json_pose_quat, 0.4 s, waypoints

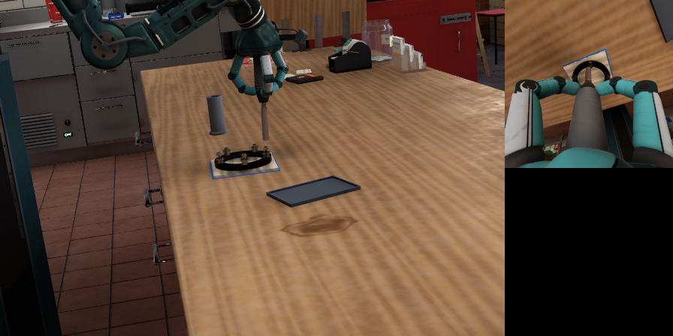R 436 266 911, -3 0 -100, -44 -90 1, 25, tips 0 -23 136, 17 10 136, -17 10 136. Base. Camera 995 -1219 1194, -36 89 -27, 93 35 -11
{"arm": {"position": [0.436, 0.266, 0.911], "rotation": [0.004, 0.974, -0.226, -0.014], "gripper": 0.025, "thumb": [0.000, -0.023, 0.136], "index": [0.017, 0.010, 0.136], "middle": [-0.017, 0.010, 0.136]}, "base": [0.000, 0.000, 0.000]}

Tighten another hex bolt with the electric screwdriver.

{"arm": {"position": [0.439, 0.262, 0.903], "rotation": [0.005, 0.968, -0.252, -0.014], "gripper": 0.011, "thumb": [0.000, -0.009, 0.125], "index": [-0.005, 0.002, 0.119], "middle": [0.004, 0.005, 0.122]}, "base": [0.000, 0.000, 0.001]}
